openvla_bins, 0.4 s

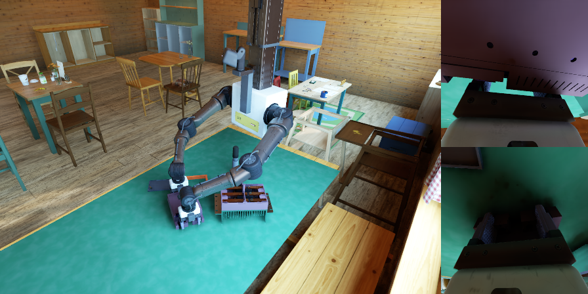R -227 266 1474, 0 85 53, 94 -18 30, 71. L -151 374 1302, 0 85 53, 94 -18 30, 71. Base. Camera 1024, 0 -85 -53

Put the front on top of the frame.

129 104 114 128 128 128 166 128 104 113 128 128 128 166 128 128 128
